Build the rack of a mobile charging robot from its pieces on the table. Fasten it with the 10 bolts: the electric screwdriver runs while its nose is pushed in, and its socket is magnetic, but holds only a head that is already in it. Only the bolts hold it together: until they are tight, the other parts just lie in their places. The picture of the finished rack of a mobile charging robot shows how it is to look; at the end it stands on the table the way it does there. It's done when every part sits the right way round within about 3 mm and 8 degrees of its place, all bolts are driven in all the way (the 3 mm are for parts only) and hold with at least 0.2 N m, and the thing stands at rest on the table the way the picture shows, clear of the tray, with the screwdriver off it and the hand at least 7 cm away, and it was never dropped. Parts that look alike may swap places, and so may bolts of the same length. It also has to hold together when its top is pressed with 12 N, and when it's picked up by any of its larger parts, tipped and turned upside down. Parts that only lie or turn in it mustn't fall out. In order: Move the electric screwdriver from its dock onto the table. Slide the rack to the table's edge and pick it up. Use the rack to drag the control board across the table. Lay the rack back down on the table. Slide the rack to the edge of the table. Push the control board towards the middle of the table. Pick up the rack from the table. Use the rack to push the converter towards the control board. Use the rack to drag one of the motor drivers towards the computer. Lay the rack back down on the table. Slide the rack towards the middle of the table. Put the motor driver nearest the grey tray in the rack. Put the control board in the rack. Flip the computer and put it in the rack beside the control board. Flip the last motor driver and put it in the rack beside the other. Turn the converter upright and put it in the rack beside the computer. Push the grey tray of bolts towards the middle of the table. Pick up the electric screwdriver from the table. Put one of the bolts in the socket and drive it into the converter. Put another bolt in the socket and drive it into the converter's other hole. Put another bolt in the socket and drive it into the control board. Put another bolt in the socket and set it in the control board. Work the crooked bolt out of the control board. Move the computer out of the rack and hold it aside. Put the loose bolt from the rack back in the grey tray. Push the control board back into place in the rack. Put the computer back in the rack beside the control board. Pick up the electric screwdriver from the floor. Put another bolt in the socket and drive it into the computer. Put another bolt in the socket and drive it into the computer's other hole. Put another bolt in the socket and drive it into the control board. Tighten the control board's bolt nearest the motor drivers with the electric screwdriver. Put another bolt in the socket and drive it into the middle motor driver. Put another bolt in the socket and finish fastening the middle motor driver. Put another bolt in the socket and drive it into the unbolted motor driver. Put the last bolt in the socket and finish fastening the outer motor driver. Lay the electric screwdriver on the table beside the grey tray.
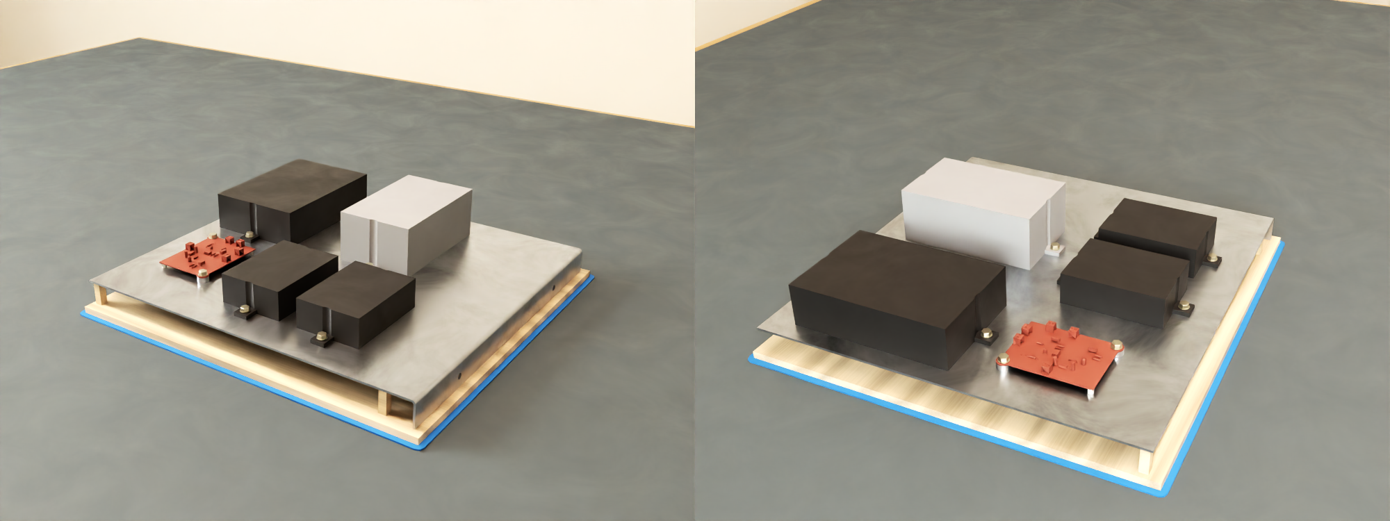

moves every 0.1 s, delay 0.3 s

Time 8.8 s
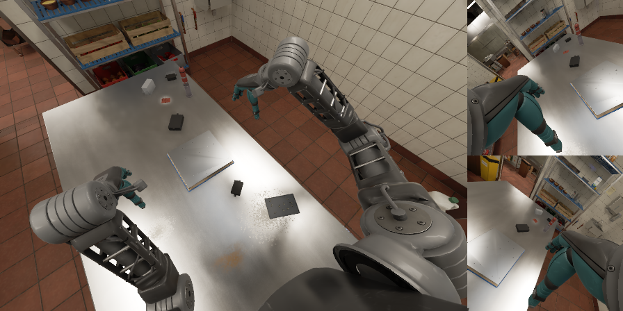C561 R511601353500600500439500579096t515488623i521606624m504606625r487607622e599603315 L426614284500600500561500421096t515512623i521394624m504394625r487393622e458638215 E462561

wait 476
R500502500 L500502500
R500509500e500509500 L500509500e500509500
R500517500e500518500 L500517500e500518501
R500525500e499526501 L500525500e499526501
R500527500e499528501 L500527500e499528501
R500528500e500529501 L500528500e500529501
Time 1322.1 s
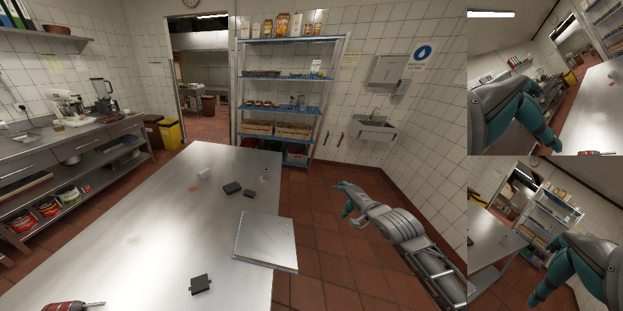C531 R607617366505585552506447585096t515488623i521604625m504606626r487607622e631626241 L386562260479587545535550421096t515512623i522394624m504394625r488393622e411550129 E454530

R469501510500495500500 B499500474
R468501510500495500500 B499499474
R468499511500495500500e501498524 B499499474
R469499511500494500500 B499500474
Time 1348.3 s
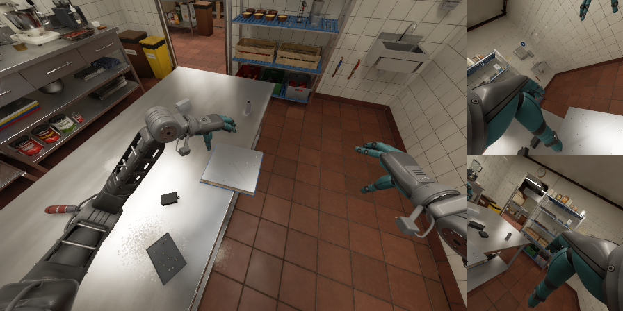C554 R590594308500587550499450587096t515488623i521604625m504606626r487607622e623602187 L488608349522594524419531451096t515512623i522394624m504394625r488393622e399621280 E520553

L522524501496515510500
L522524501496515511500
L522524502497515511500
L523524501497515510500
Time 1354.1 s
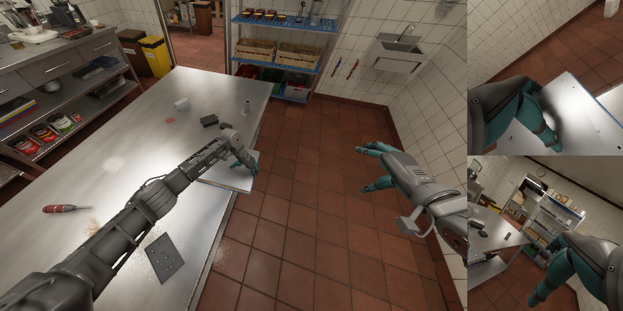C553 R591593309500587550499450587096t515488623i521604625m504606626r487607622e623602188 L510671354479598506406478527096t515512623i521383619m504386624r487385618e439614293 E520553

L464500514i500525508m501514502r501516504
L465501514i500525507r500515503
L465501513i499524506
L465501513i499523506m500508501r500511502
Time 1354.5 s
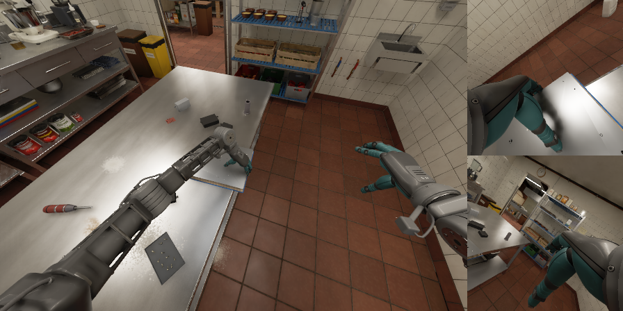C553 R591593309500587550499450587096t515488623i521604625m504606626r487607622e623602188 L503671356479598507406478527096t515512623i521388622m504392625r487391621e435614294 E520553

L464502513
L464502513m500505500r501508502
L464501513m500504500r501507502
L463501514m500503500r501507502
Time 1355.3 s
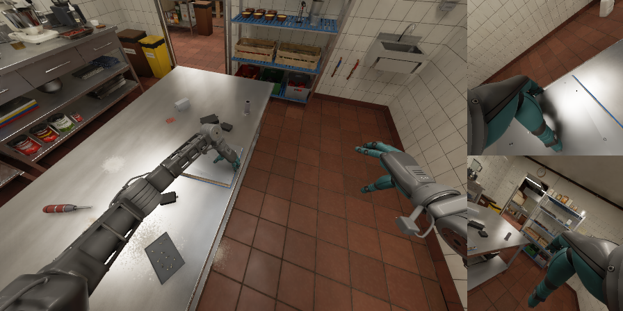C553 R591593309500587550499450587096t515488623i521604625m504606626r487607622e623602188 L488671361480598506406479527096t515512623i521393624m504397626r488395622e428613294 E520553

L463500513i499525506m499503501r500507502
L463500513r500508502
L463500513
L466501512
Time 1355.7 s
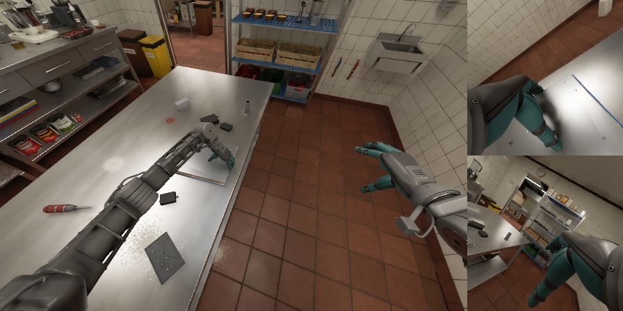C553 R591593309500587550499450587096t515488623i521604625m504606626r487607622e623602188 L481672364480598506406479527096t515512623i521392623m504395625r488394622e425613294 E520553

L472501510m500504500
Li499527506r500509502
hold
hold
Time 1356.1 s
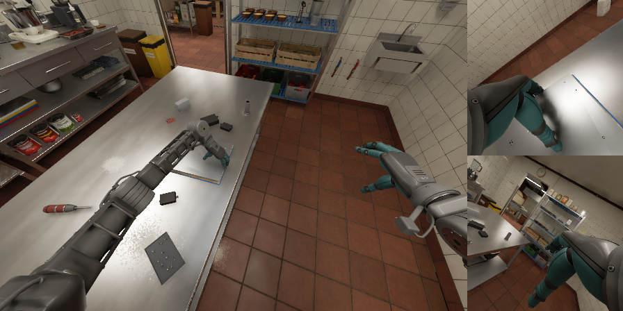C553 R591593309500587550499450587096t515488623i521604625m504606626r487607622e623602188 L474671366480598506406479527096t515512623i521391623m504394626r488393622e422612295 E520553

hold
Lr500506501
Lm500501500
Lr500505501
Lm501500500
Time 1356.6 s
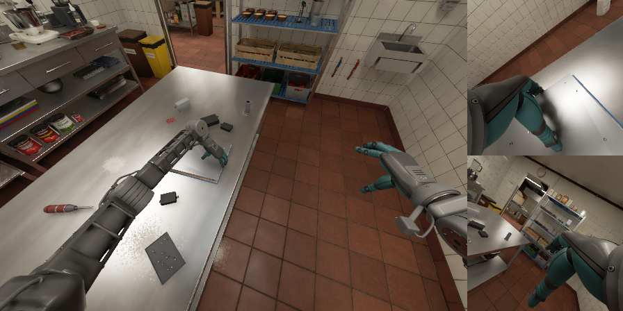C554 R591594308500587550499450587096t515488623i521604625m504606626r487607622e623602187 L472672366479598506406478527096t515512623i521394624m505395625r488395622e421612294 E520553

hold
Li499524505r500504501
hold
Lm499500500r500504501
L486501505m499499500
L492501503501498504500i499523505r500503501
L498499501501498505500
L500489501
L498476501r500501500e493492504
L496466502i499517503r500498499
L496462502i500504501r500496499
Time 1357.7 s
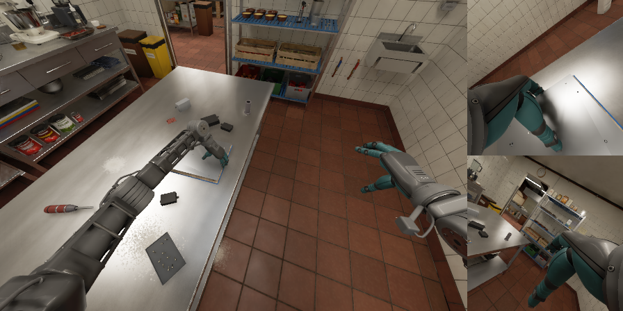C554 R590594308500587550499450587096t515488623i521604625m504606626r487607622e623602187 L473671366477597506406476525096t515512623i521396625m504394625r488396622e422612294 E520553

L501462499500499500500i501484497
L502463496500498499500i501482496
L500465496501494496500i500486496
L498469496502489492500
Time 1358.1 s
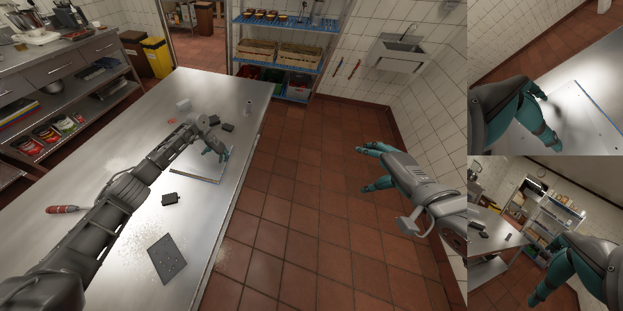C554 R590594309500587550499450587096t515488623i521604625m504606626r487607622e623602187 L473660366475597507407474525093t515512623i520414629m504394625r488395622e420609295 E520553

L498473494503485490500
L499474492503485489500
L499474492503485489500
L499473492503485489500
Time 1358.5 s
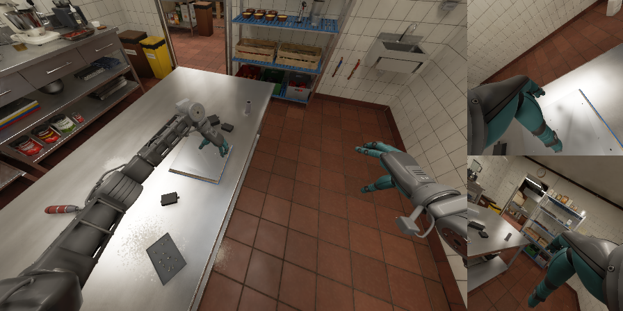C554 R590594309500587550499450587096t515488623i521604625m504606626r487607622e623602187 L473645365480598507404479516096t515512623i521398625m504394625r488394622e414607295 E520553

L498473491503485489500
L498474491503485489500
L499475491503485489500
L500474491503485489500e479503487
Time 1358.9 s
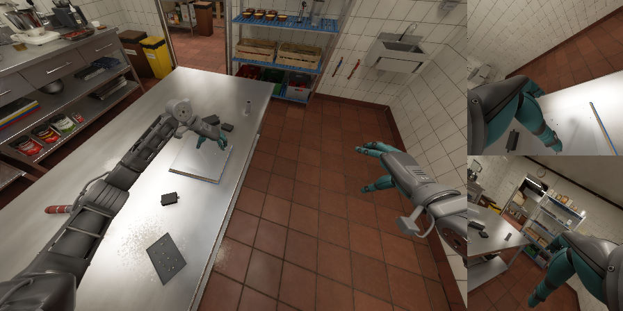C554 R590594308500587550499450587096t515488623i521604625m504606626r487607622e623602187 L473634362493599509400494494096t515512623i521398625m504394625r488394622e404611290 E520553

L500474491503485489500
L498473492503485489500
L499474491503485489500
L499474490503485489500
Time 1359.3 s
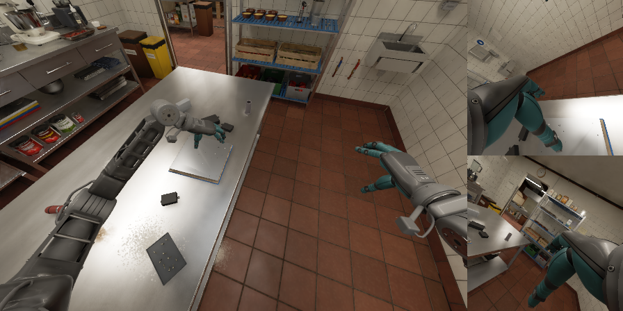C554 R590594308500587550499450587096t515488623i521604625m504606626r487607622e623602187 L473624358506599513404510473096t515512623i521398625m504394625r488394622e395613284 E520553

L499475491503485489500
L499474491503486489500
L499474491504486490500
L499474491504485490500
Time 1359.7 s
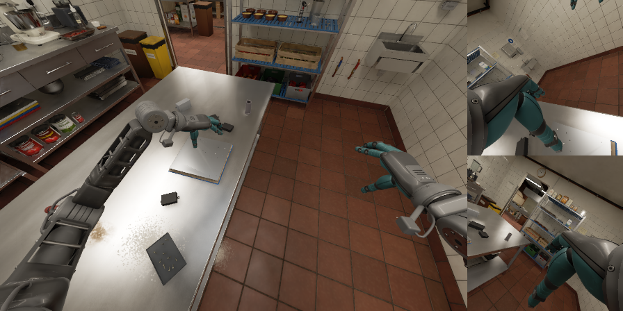C554 R590594308500587550499450587096t515488623i521604625m504606626r487607622e623602187 L473612355518596520415526454096t515512623i521398625m504394625r488394622e388614279 E520553

L499476492503486490500
L500479493502488491500
L500486495502491494500
L500491497501494496500
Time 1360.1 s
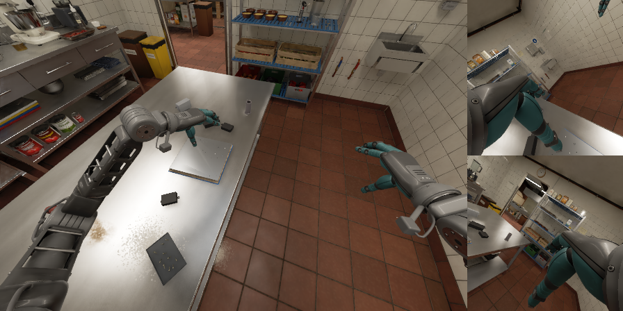C554 R590594308500587550499450587096t515488623i521604625m504606626r487607622e623602187 L473601351527592530432540439096t515512623i521398625m504394625r488394622e385616274 E520553

L500496498
hold
hold
hold
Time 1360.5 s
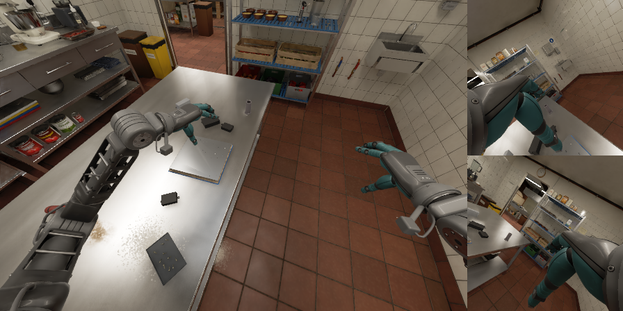C554 R590594308500587550499450587096t515488623i521604625m504606626r487607622e623602187 L473595349531588537445548432096t515512623i521398625m504394625r488394622e385618273 E520553

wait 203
Li501497499r500501500
Li502497499m501499500r500519501
Lm502499500r500548489
Li502497499r502562460
Lm502500500r502542449
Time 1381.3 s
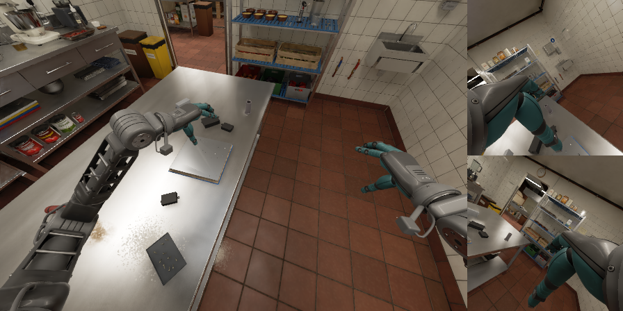C554 R590594308500587550499450587096t515488623i521604625m504606626r487607622e623602187 L473594349531588537445548431096t515512623i521397625m504394625r488394622e386618273 E520553

Lm501500500r502517461
hold
Lr501501493
Lr500499496
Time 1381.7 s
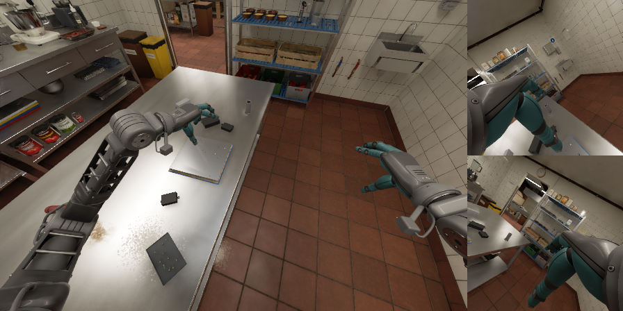C554 R590594308500587550499450587096t515488623i521604625m504606626r487607622e623602187 L473594349531588537445548431096t515512623i523396625m506394625r489458586e386618273 E520553

Lr500499497
hold
hold
hold
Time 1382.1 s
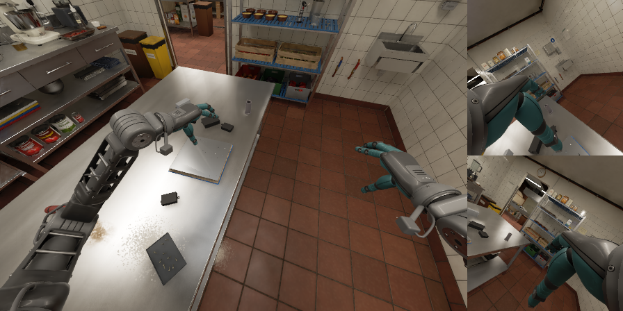C554 R590594308500587550499450587096t515488623i521604625m504606626r487607622e623602187 L473594349531588537445548431096t515512623i523396625m506394625r490460567e386618273 E520553

hold
E510501
E534503
E568507
E600510
E619512
E619512
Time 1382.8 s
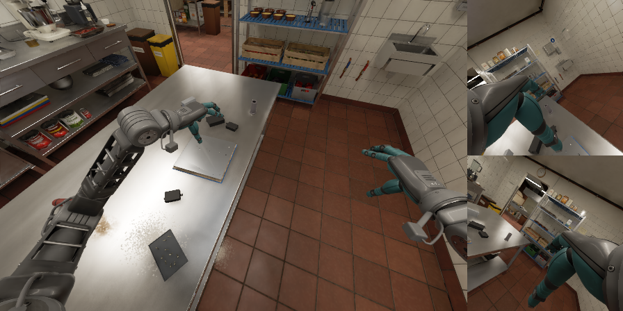C554 R593594305502587550502450587096t515488623i521604625m504606626r487607622e622602183 L478594350532588535443548433096t515512623i523396625m506394625r490460566e387618277 E524554

E599510
E565507
hold
hold
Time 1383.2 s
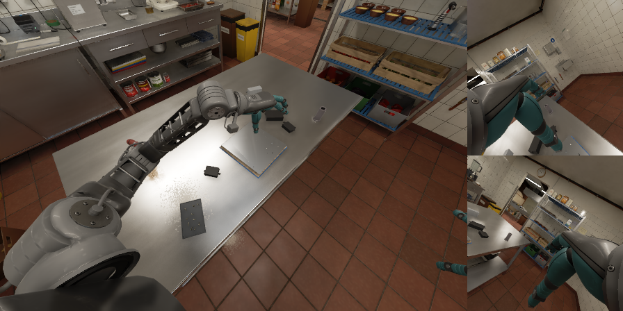C556 R617592258523587544539450577096t515488623i521604625m504606626r487607622e590600135 L531593348544588518420548464096t515512623i523396625m506394625r490460566e419616321 E550557

hold
hold
hold
hold
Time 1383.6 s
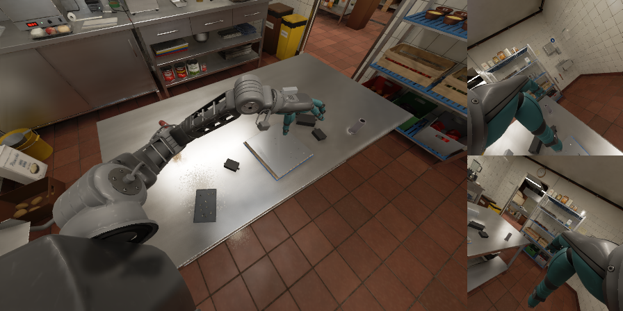C557 R620592234532587538555450567096t515488623i521604625m504606626r487607622e568600119 L557592340547588508414548482096t515512623i523396625m506394625r490460566e441616338 E560558

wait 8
Lt500499501i501500500m500502500
L497503501500501501500t500499500i501498499m500501500
L491508502501503502500i500499500
L482517503501506504500
L473525505501508507500t500499501m500501500
L467530506501510509500
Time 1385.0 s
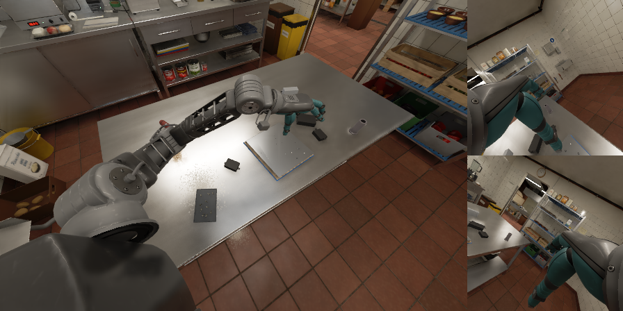C557 R620592233532587538555450567096t515488623i521604625m504606626r487607622e567600119 L556593340547588507413547484096t515512623i524397625m506395625r490460566e441616338 E560558

L464533506501511509500i500501501m500502500e461496493
L463534505501511509500m500501500
L464534505501511510500t500499501m500501500
L464533506502511510500m500501500
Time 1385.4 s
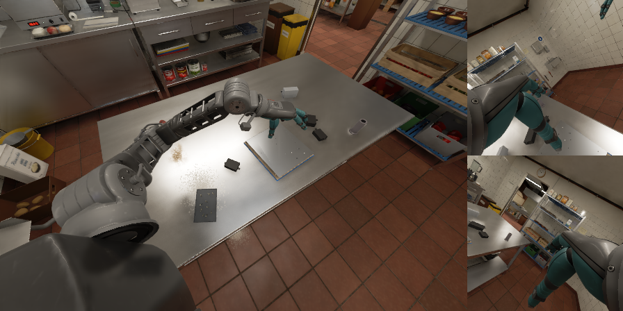C557 R620592233532587538555450567096t515488623i521604625m504606626r487607622e567600119 L545603341539592504408539495096t515510624i523395625m506395625r490460566e428614338 E560558

L465534507502512510500
L464534506501512510500i501500500m500501500
L464533505501511510500t500499501i500499500m500501500
L464533505501511510500i500500499m500502500
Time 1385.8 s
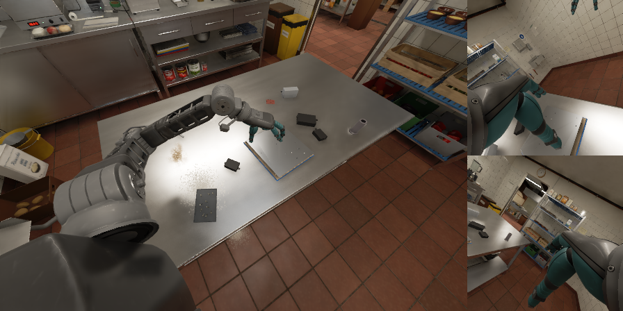C557 R620592233532587538555450567096t515488623i521604625m504606626r487607622e567600119 L529618344527596501404527511096t515509624i523398626m506397625r490460566e414613333 E560558

L464534506501511510500t500498501i500499500m500501500
L465535506502512510500t500495501m500502500
L467537506502512510500t500487502i500504501m500506500r500500498
L473537504501509508500t500480502i499509502m500510500r500500497
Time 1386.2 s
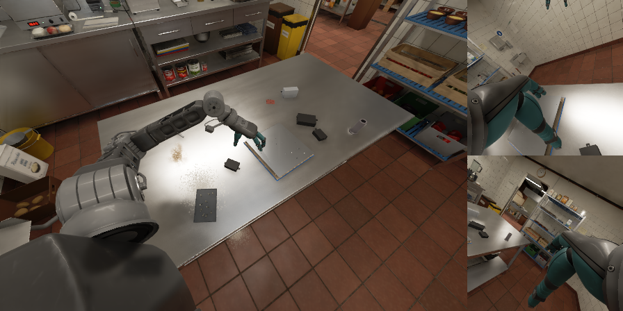C557 R620592233532587538555450567096t515488623i521604625m504606626r487607622e567600119 L514632346514599499405513527094t515508624i523399626m506398625r490460566e406613328 E560558

L481537503500505505500t500477502i499511503m500511501r500500497
L490533501t500511498i500497499m500495500r500500502
L496527500501501501500
L499517500
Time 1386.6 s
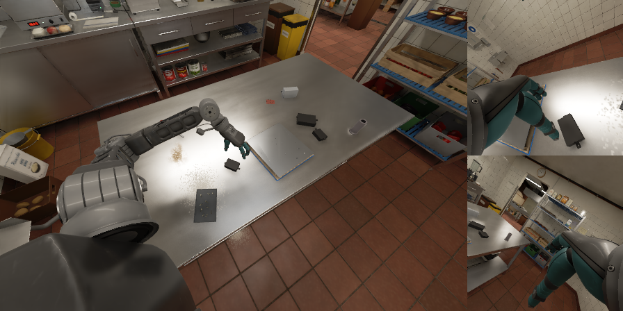C557 R620592233532587538555450567096t515488623i521604625m504606626r487607622e567600119 L501647348502600500409502541071t515492628i523404627m506406625r490460564e401613324 E560558

L500508500
hold
hold
hold
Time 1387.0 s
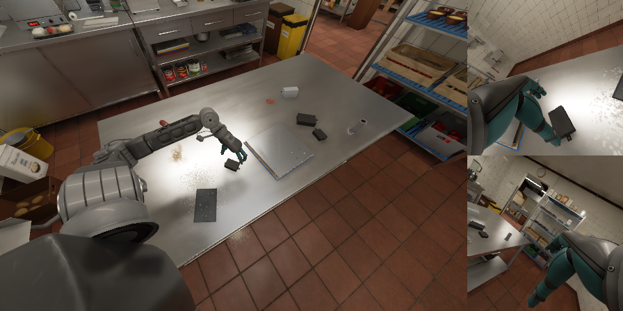C557 R620592233532587538555450567096t515488623i521604625m504606626r487607622e567600119 L499656348501600500409500542091t515506625i523400626m506400625r490460566e399616321 E560558

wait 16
L500506500
L500514500
L500521500
L500524500
L500523500
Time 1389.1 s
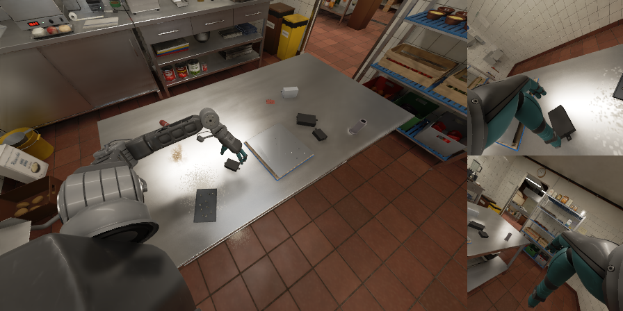C557 R620592233532587538555450567096t515488623i521604625m504606626r487607622e567600119 L499657348501600501409500542092t515507625i523400626m506399625r490460566e399616321 E560558

L499520500
L500517500
L500515500
L500510500
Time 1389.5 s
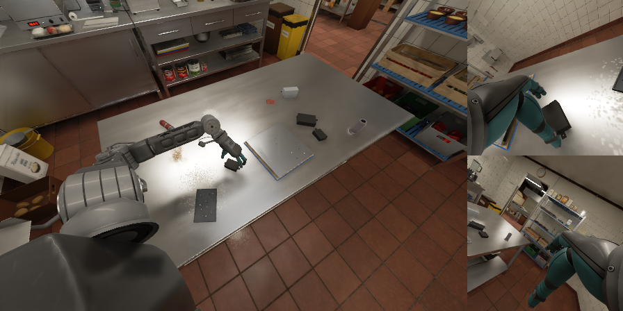C557 R620592233532587538555450567096t515488623i521604625m504606626r487607622e567600119 L499666348500600500409500542092t515507625i523400626m506399625r490460566e400618319 E560558

L500505500
hold
hold
hold
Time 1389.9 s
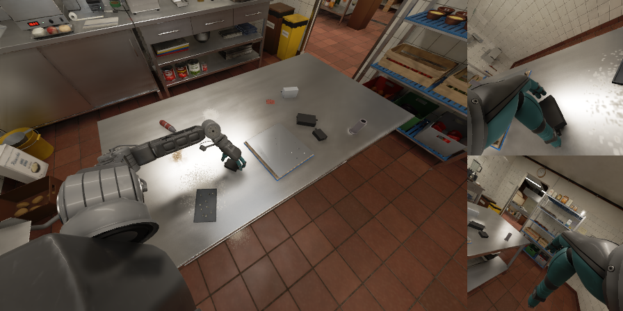C557 R620592233532587538555450567096t515488623i521604625m504606626r487607622e567600119 L499672348501600500409500542092t515507625i523400626m506399625r490460566e401620318 E560558

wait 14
Lt500490500i500510500m500511500
Lt500489500i500511500m500512500
Lt500490500i500510500m500512500
Lt500491499i500510499m500510500
Lt500492500i500504500m500505500
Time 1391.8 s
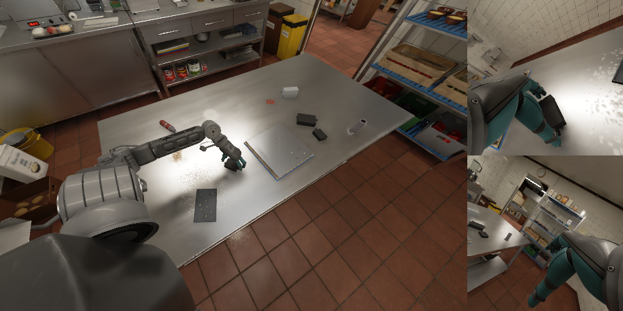C557 R620592233532587538555450567096t515488623i521604625m504606626r487607622e567600119 L499673348501600501409500542087t515505625i523403626m506402625r490460566e401620318 E560558

Lt500501500i500499500m500500499
Lt500486500i500506500m500507499r500500499
Lt502467495i499516499m500516497r500500497
Lt503452488i499524497m499524495
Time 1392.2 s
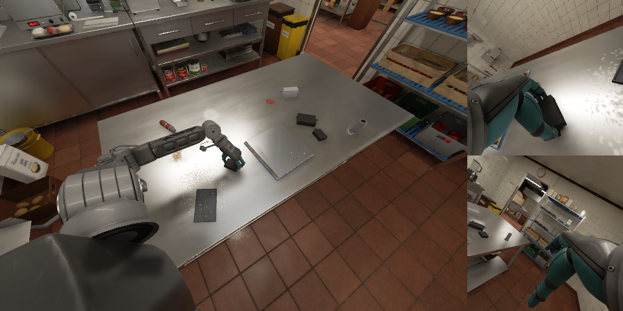C557 R620592233532587538555450567096t515488623i521604625m504606626r487607622e567600119 L499673348501600501409500542064t515494624i523415625m506415625r490460566e401620318 E560558

Lr500500497
Lt504453487i498525496m499526494r500500497
Lt503455488i498524496m500524494
Lt503460490i498521497m500521495r500500497
Lt502468494i499517498m500517497
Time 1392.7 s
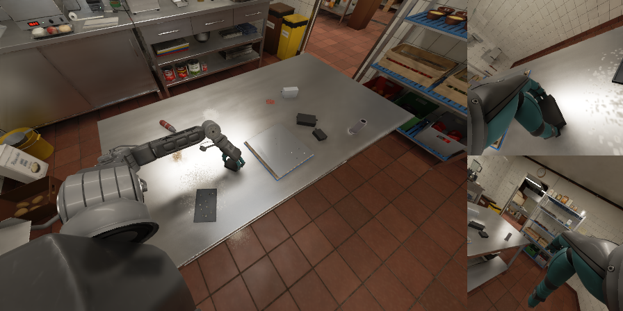C557 R620592233532587538555450567096t515488623i521604625m504606626r487607622e567600119 L499673348501600501409500542060t515491625i524415626m506415625r490460563e401620318 E560558

Lt501477497i499512499m499513498r500499497
Lt500486499i500508500m500509499r500499497
Lt500490499i500505500m500506499
Lr500499498
Lt501481498i499509499m499510498r500499500
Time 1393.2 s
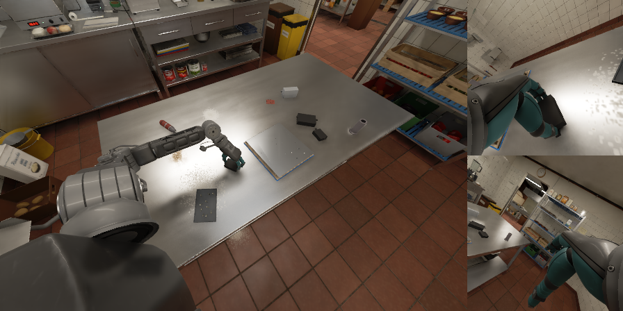C557 R620592233532587538555450567096t515488623i521604625m504606626r487607622e567600119 L499673348501600501409500542061t515492625i524416625m506415625r490459559e401620318 E560558

Lt502468495i499516498m499517497
Lt503456490i498522497m499522495
Lt503457490i498520497m500521495
Lt503459491r500499499
Lt502462492i499518498m500519496
Lt502468495i499516499m499516497
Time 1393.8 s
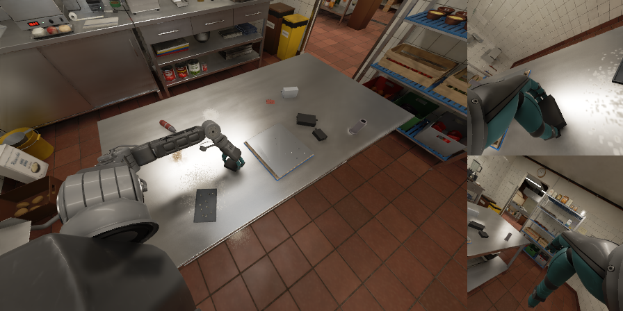C557 R620592233532587538555450567096t515488623i521604625m504606626r487607622e567600119 L499673348501600501409500542060t515492624i523417625m506417625r490458557e401620318 E560558

Lt501474497i499512499m500513498
Lt501480498i499510499m500511498
Lt500483499i500508500m500509499
hold
Lt501478498i499510499m500511498 E499499
E486492
E459477
E430461
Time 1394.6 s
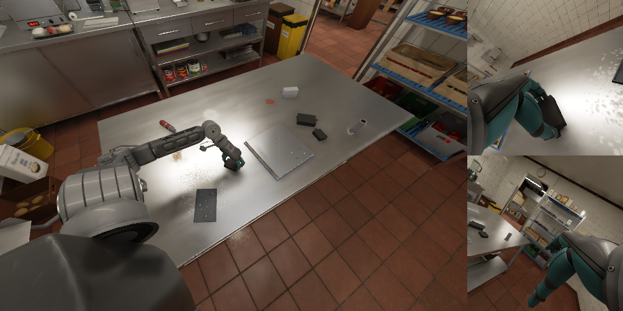C557 R620592233532587538555450567096t515488623i521604625m504606626r487607622e567600119 L499673348501600501409500542062t515493624i524416626m506416625r490457556e401620318 E560558

E414452
E421455
E447470
hold
